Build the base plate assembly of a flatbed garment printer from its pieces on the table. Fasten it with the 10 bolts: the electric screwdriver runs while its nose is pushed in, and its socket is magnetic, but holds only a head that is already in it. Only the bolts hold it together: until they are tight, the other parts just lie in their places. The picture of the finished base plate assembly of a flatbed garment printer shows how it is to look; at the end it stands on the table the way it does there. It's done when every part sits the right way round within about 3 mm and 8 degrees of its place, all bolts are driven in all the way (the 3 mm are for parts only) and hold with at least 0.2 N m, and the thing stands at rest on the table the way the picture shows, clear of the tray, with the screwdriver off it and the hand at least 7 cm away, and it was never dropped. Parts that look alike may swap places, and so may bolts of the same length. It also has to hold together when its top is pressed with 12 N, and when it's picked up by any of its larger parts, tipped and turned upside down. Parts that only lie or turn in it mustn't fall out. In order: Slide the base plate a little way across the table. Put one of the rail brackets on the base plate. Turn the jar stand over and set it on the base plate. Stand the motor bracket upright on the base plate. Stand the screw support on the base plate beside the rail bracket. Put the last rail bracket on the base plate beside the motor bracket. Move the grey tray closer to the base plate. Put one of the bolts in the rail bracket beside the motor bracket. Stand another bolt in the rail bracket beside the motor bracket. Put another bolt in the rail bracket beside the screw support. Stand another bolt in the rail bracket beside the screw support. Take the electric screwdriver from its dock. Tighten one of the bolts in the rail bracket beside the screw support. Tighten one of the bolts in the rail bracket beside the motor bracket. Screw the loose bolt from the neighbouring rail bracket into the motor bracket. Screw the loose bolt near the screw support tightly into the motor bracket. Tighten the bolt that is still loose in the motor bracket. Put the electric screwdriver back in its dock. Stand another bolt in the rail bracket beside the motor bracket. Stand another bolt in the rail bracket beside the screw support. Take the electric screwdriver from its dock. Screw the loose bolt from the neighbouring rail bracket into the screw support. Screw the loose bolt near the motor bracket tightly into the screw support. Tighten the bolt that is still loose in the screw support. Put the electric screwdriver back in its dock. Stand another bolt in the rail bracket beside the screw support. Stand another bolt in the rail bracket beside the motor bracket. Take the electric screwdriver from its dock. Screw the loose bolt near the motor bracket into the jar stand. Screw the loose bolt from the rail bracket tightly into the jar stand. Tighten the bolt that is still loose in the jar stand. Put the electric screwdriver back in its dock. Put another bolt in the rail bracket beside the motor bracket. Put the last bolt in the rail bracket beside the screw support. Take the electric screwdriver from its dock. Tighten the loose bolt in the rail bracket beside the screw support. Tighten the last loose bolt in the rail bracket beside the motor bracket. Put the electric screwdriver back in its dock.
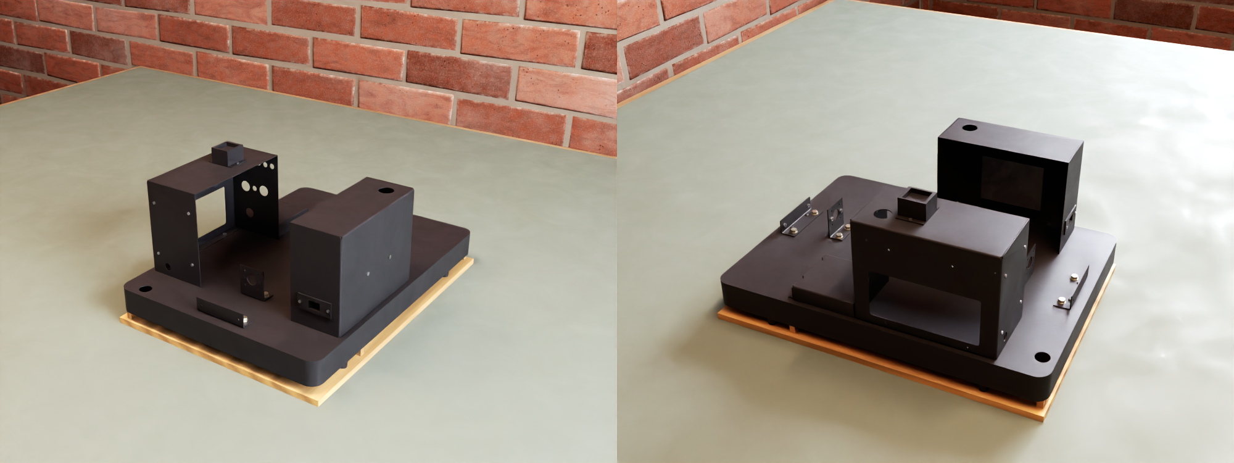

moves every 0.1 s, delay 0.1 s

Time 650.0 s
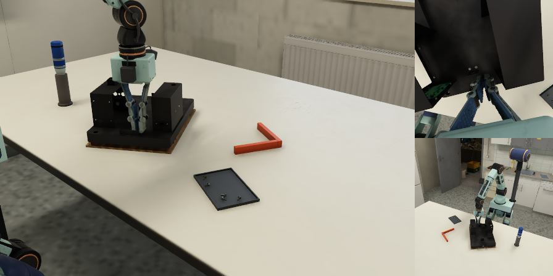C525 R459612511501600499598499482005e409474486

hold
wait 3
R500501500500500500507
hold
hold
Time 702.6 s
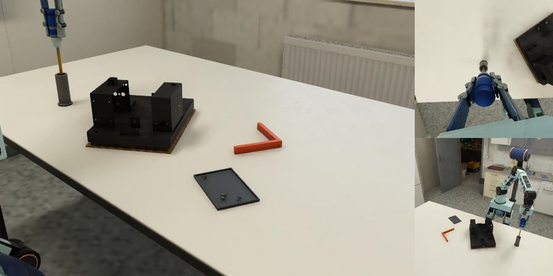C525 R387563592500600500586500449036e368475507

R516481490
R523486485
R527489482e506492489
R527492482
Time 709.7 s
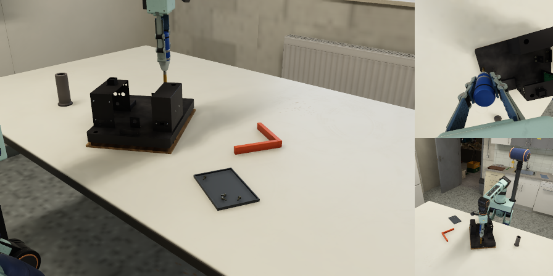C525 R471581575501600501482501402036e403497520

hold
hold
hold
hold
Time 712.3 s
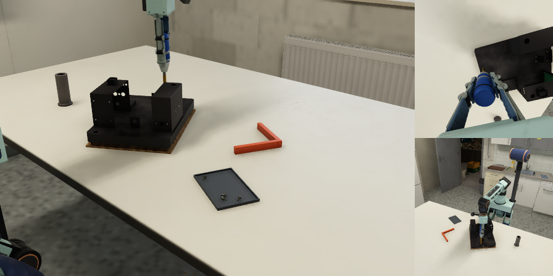C525 R471582575501600500482500402036e403498520

hold
hold
hold
R500501500
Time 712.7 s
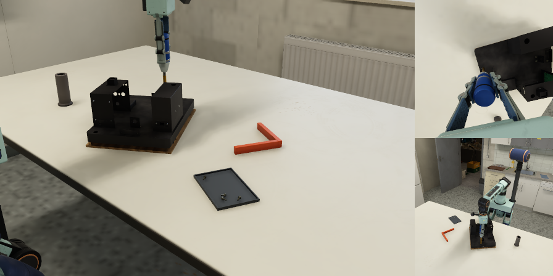C525 R471582575501600500482500402036e403498520

R501499500
R501500500500486500500
R501500501500467500500
R501500501500457500500
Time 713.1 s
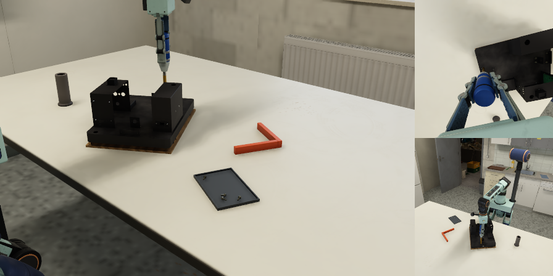C525 R471581575500600500497500400036e404498519

R501500501500454500500
R500500500501455500500
R500500500501454500500
R500500501500454500500
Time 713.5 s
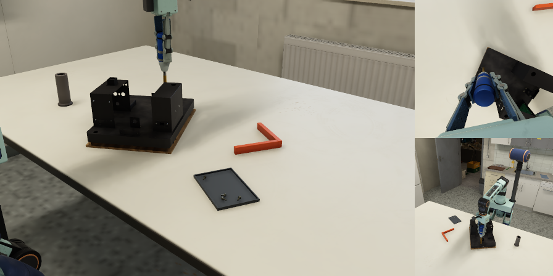C525 R471581575501600500562500422036e407496516

R500500502500455500500
R500500501500455500500
R500501501500455501500e505499497
R500501501500454501500
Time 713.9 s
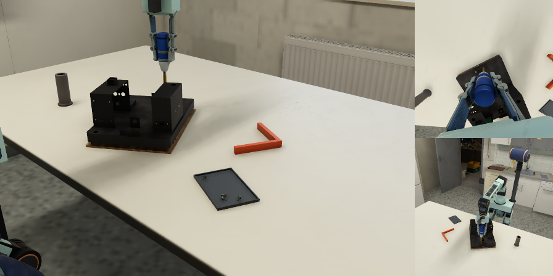C525 R471581576501600500598499479036e410496515

R499501501500454500500
R499501501501455500500
R499501500501455501500
R499501500500454501500
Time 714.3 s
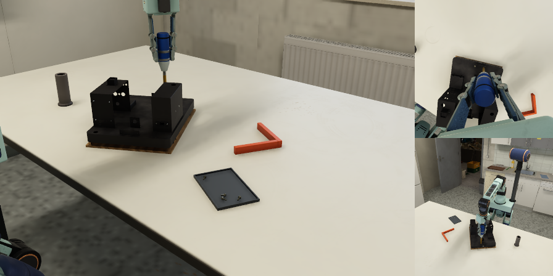C525 R471581576501600500588500547036e413495512

R499501501500454500500
R499500500500455500500
R500500500501456501500
R500500499501468501500
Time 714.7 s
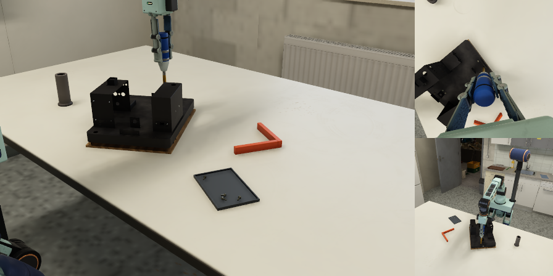C525 R470581576501600499537500593036e416494510

R500500500500487500500
R500500500500497500500
hold
R500500500
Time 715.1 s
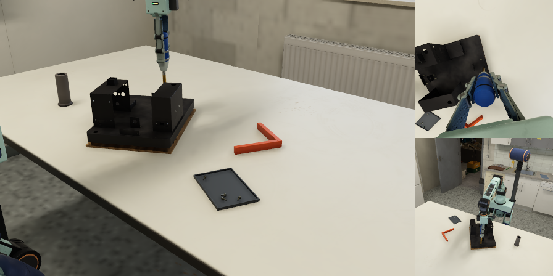C525 R470581576500600500517500598036e416494509

hold
R500497501e497497502
R500493500
hold
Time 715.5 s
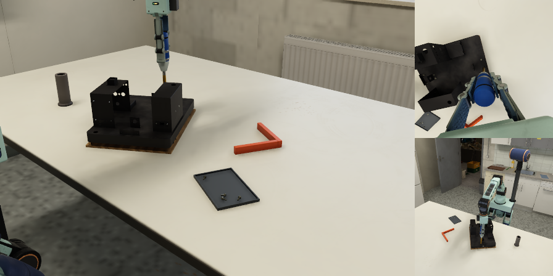C525 R471581576500600500517500598036e416493509

R499495500
hold
hold
hold
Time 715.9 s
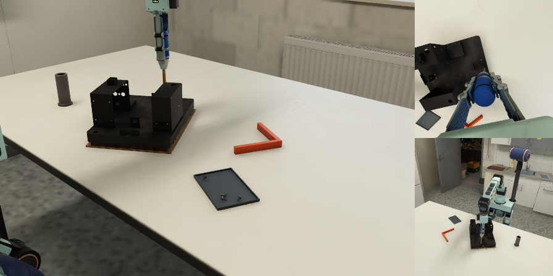C525 R470580576500600500518500598036e416493509

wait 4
R500498500
R500494500500501500500
R500490500500502500500
R499486500500506500500
R499484500500512500500
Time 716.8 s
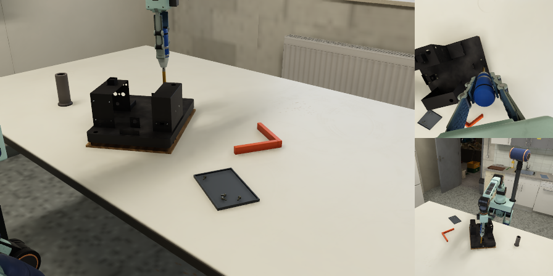C525 R470577576500600500520500598036e415492509

R498485499500520500500
R498487499500528500500
R498491498500533500500
R499493497500536500500
